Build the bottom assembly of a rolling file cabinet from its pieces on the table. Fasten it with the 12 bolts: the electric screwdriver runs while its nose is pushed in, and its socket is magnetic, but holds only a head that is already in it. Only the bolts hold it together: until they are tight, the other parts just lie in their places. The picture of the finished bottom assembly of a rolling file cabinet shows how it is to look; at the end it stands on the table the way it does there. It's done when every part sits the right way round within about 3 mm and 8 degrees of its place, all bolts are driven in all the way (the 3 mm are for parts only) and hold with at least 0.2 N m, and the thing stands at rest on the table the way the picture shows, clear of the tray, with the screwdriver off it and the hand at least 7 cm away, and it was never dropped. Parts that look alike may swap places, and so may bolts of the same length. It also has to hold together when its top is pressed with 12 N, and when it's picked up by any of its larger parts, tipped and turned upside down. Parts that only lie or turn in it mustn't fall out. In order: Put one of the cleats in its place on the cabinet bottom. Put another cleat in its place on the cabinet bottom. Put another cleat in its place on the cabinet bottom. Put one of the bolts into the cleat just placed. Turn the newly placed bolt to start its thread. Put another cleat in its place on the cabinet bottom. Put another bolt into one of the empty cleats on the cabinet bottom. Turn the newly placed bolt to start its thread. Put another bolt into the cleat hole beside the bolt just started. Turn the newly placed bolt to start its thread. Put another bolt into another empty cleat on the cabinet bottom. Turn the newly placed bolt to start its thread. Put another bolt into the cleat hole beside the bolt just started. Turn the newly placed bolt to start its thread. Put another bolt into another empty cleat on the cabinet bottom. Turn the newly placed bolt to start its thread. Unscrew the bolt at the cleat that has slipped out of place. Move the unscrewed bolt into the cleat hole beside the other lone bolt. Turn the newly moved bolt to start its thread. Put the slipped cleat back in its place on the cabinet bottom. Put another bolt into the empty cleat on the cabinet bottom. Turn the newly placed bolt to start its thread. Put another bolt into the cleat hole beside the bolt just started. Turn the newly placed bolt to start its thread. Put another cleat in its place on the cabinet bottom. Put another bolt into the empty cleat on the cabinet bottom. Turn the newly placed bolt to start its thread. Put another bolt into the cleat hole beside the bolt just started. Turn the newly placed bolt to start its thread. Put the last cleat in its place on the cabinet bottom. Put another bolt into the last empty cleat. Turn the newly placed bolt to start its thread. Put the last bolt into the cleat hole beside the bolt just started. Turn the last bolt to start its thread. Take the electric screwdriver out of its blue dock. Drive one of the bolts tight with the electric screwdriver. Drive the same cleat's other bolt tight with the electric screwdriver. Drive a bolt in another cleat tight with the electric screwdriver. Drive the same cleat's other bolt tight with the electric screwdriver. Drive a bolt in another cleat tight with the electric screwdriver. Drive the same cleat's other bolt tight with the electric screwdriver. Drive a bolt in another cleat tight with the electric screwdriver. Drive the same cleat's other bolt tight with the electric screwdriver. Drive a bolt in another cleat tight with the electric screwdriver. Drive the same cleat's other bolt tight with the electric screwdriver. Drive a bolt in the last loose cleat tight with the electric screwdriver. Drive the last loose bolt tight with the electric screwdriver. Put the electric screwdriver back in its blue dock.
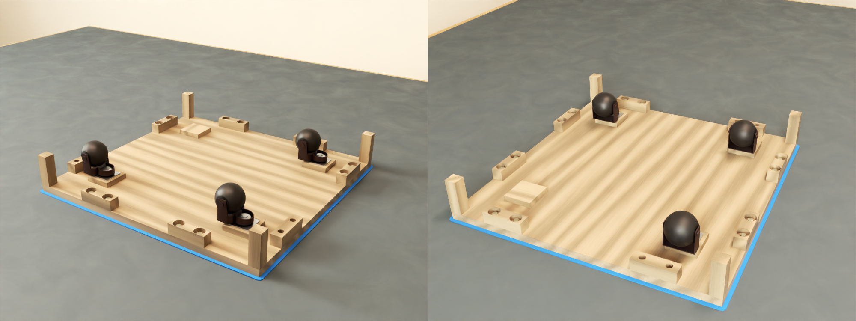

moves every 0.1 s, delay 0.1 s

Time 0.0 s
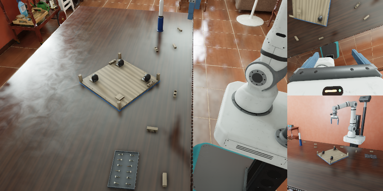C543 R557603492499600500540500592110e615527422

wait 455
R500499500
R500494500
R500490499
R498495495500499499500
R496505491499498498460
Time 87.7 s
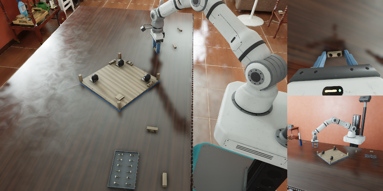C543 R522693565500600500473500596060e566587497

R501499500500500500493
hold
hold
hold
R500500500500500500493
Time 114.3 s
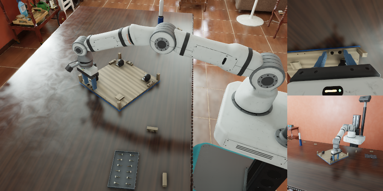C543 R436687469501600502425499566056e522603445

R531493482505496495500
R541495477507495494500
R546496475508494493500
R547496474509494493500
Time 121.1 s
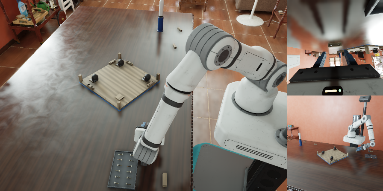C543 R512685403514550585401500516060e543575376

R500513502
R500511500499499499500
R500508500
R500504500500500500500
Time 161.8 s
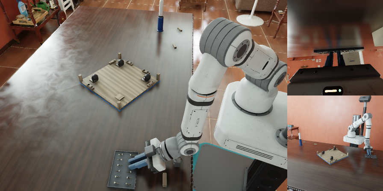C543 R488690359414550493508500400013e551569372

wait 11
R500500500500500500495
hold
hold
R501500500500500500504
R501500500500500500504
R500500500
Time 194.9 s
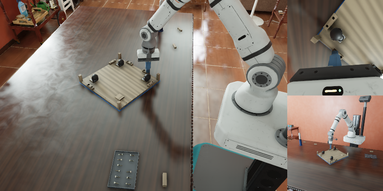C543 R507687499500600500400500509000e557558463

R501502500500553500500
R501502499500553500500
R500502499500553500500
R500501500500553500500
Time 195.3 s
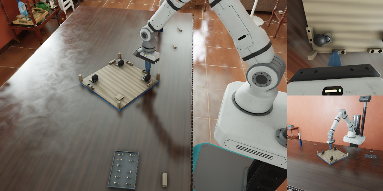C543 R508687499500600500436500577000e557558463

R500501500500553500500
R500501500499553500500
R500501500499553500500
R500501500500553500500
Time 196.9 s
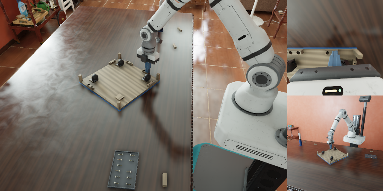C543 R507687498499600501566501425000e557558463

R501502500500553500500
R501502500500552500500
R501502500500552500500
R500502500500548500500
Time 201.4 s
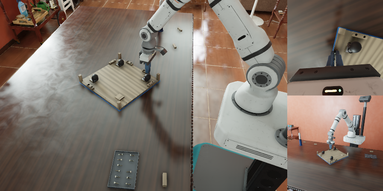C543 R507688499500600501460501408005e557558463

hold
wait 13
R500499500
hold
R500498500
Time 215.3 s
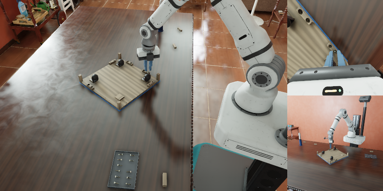C543 R508684499499600500596501528013e560556462

R512496520502490501540
R516498525503487501540
R518499529503484501536
R520500532504483501500
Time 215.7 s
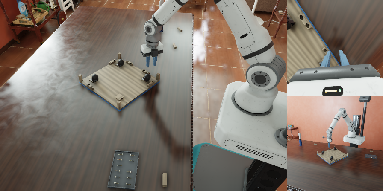C543 R513682507497600503591501541033e563555465

R521501533504483502500
R521500533504482503500
R521500533505482503500
R520500533505482504500
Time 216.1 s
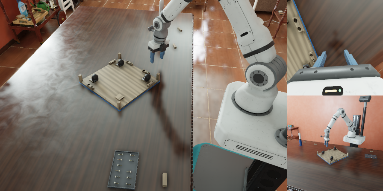C543 R523682523492599508575501566060e570555473

R519500531505483505500
R518499529505485506500
R516499527505486506500
R513499524505487506500
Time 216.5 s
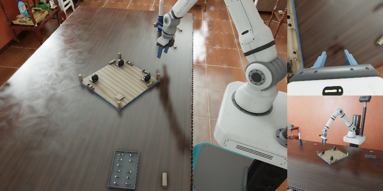C543 R531682536482598512557501582060e577555479

R511499522504488506500
R511499521504489507500
R511499521504489507500
R511499520503489507500
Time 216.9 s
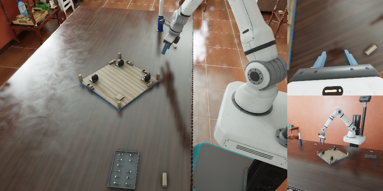C543 R536682546470594514542500591060e583557484

R511499519503488508500
R511499520503488510500
R512498522503487511500
R513498524503486512500
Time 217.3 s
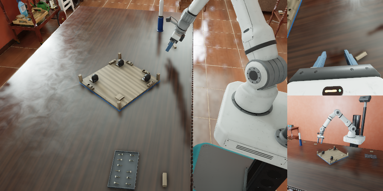C543 R541682554456589511526501597060e590560491

R514499524503486513500
R513500524502486513500
R513500522501487513500
R512500521501488512500
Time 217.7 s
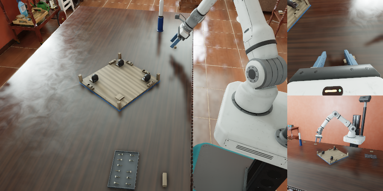C543 R546681565439579503505500600060e598569500

R512500518500489511500
R511500516500490510500
R510502513499491508500
R508504511499493507500
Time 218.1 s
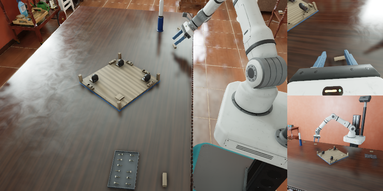C543 R550682571429570494491500600060e603578507

R505506507500495505500
R502508504
R500507501500499501500
hold
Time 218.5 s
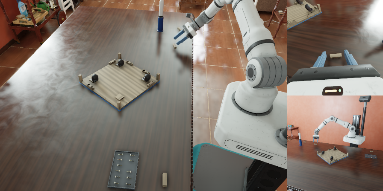C543 R553684575425565487483499599060e605586511

hold
hold
hold
hold
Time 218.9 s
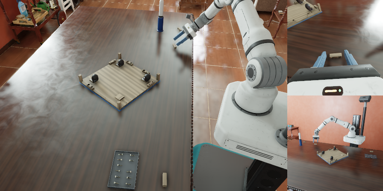C543 R553685575424564487483500598060e605587512

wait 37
R500502500
R500506500
R500510500
R501512500500499500500
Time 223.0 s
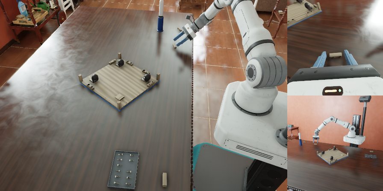C543 R553687575424564487483500598060e605587512

R501512500
R500510500
R499506500
hold
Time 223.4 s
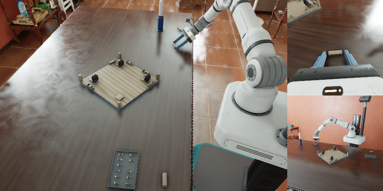C543 R553691575425564486482500598060e605591514

hold
R500500500500500500493
hold
hold
R500500500500500500493
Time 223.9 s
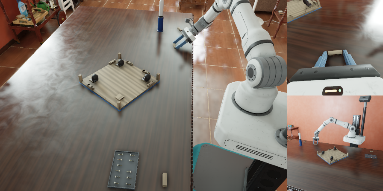C543 R553692575425564486482500598053e605592514

hold
R500500500500500500493
hold
hold
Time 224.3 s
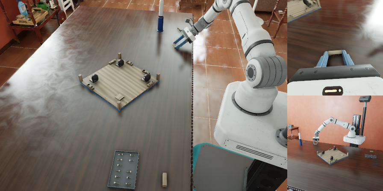C543 R553692575425564486482500598046e605592514

R500499500500500500504
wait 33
R501495500
R500488500
R500479500
R498474497500500499500
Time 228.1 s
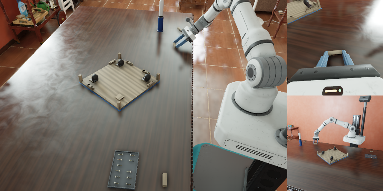C543 R553689575425564486482500598046e605590513

R492475487500498496500
R484479476501496493500
R476486467502495489500
R472492462503495487500
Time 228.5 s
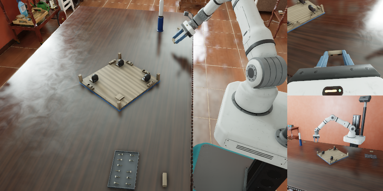C543 R548679568430570485479500598046e600576505

R470496460504494487500
R470498460504494487500
R470500460504494487500
R470501459504494487500
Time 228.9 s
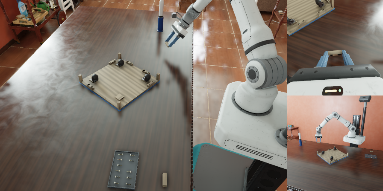C543 R535677551446583484471499596046e588565494

R471501459504494487500
R471501460504495487500
R471501459505495487500
R471501459505494487500
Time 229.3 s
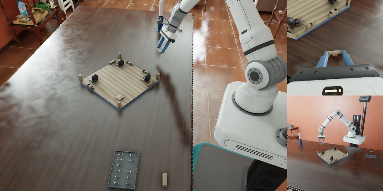C543 R524678536462591485464500593046e580560485

R471501459505494488500
R470501461506494488500
R471501461506494488500
R471501461506494488500
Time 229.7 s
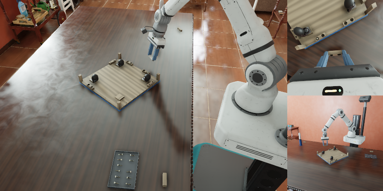C543 R510678516483598492455500589046e565557470

R471500461506495488500
R470500461507495488500
R470500461507494488500
R469500461507494489500
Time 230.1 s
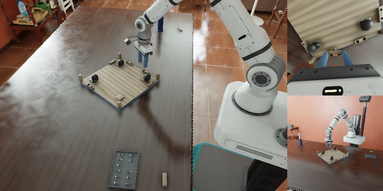C543 R497679499501600501447500585046e553559459

R469500461507495489500
R470500460507495489500
R471499461508494489500
R472498461508494490500
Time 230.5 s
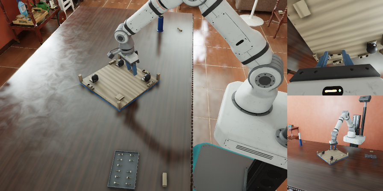C543 R484678483518598512441501580046e542566447

R471498461508494490500
R469499461509494490500
R468499461509494489500
R468499461509495490500
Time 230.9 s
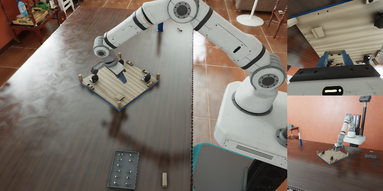C543 R473678468529592525434500576046e533574437

R470500463509495491500
R474501466508495492500
R478503472507496493500
R481505477506496494500
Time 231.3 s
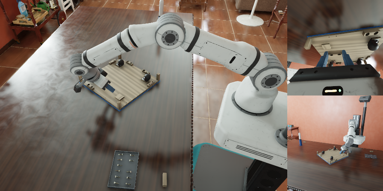C543 R459677450540582540428500570046e521596422

R486508483505497495500
R491510488504498497500
R496511495
R499509498
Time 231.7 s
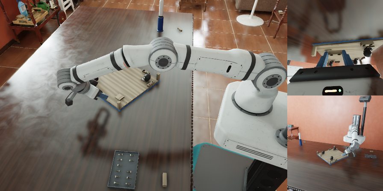C543 R454681444543577547426500567046e517610418

R500505500
hold
hold
R500500500
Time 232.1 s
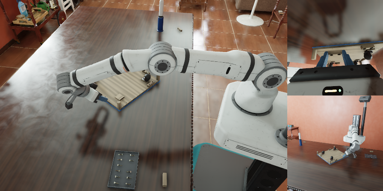C543 R454683444543577547426500567046e517611418

hold
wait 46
R501501502500500499500
R503502504
R504503504
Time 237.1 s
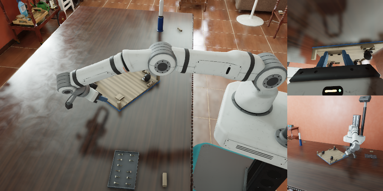C543 R454683444543577547426501567046e517612418

R504502504
R503502504501499500500
R503503504
R503503503
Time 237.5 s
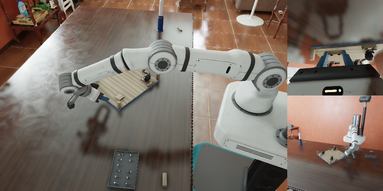C543 R455684446543576548425500567046e518609419

R503503503
R503503503500500499500
R504504503
R503504503
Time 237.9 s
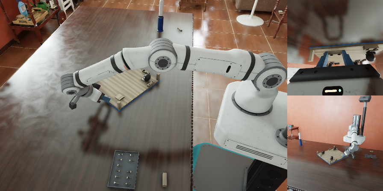C543 R457686447544576548425501567046e518609419

R502504503
R502504502
R502504502
R501503501
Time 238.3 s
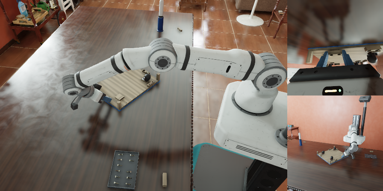C543 R458688448544576548425501567046e518609420

R500502500
hold
R500501500
hold
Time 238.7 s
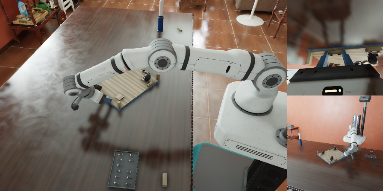C543 R458689448544576548425501567046e518609420

R500502500
hold
R500500500
hold
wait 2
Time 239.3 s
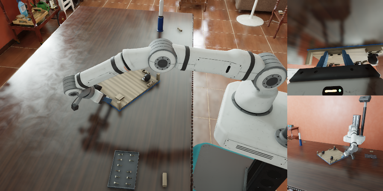C543 R458689448544576548425501567046e518609420

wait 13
R501499501
R501498501
R500498500
R499499498499500499500
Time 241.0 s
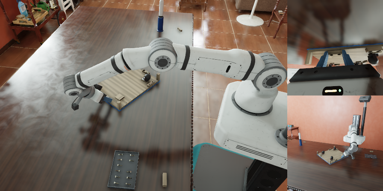C543 R458688449544576548425501567046e518609420

hold
hold
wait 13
R500501500
hold
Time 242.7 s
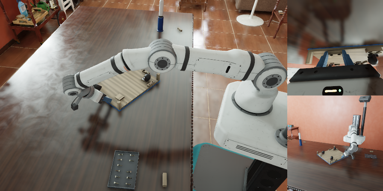C543 R457689448545576548425502567046e517610420

hold
hold
hold
hold
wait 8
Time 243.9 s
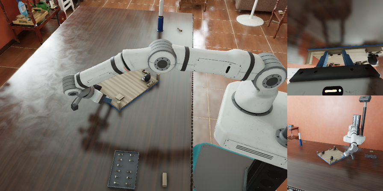C543 R457689448545576548425502567046e517610420

R501500500500500500514
R501500500500500500510
R500500500
hold
hold
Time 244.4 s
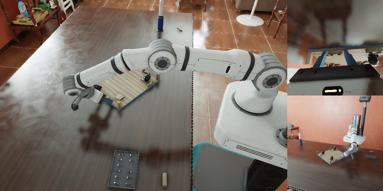C543 R457689448545576548425502567056e517610420

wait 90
R500499499
R499494498
R499488496
R502483495498501502500
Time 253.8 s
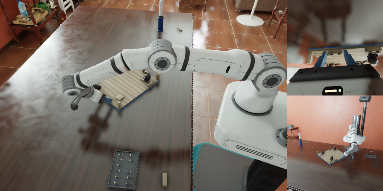C543 R457686447545576548425502567056e518609419

R507482495495502504500
R514480496492503507500
R521480495490504510500
R526478494489505512500
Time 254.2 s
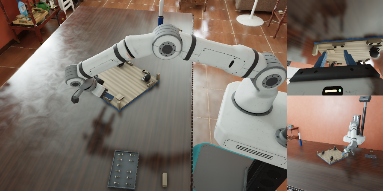C543 R463679445538584538428502569056e524589421

R529477494488505513500
R529477494487506513500
R528477494487506513500
R526478494489505513500
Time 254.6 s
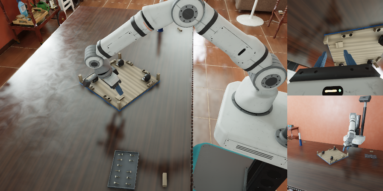C543 R473671443525594521433501574056e535568424

R525479495490505512500
R522481495491504510500
R518484497492503509500
R515488497494503508500
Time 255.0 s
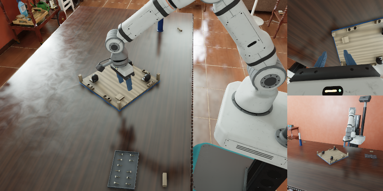C543 R484662441507600505438500578056e554548428

R513491498495503506500
R509493498496502504500
R505496499498501502500
R502498500499500501500
